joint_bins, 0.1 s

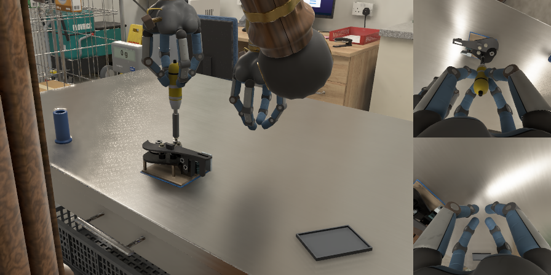R joints 52 29 -62 87 26 -101 121, 664 -345 108, -1 0 -100, -34 -94 0, 28, tips 0 -24 179, 23 0 179, 0 23 179, -24 0 179. L joints 6 49 -72 90 48 -102 14, 588 -150 227, 0 -3 -100, -52 85 -2, 24, tips 0 21 178, 22 -6 178, -5 -22 178, -20 5 177. Torso joints 512. Base. Camera -404 -375 488, 92 14 -37, 15 -99 1

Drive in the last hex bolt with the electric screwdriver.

128 128 128 128 128 128 128 36 128 128 128 128 128 128 128 128 128 128 128 128 128 128 128 128 128 127 128 11 128 128 128 128 128 128 128 128 128 128 128 128 128 128 128 128
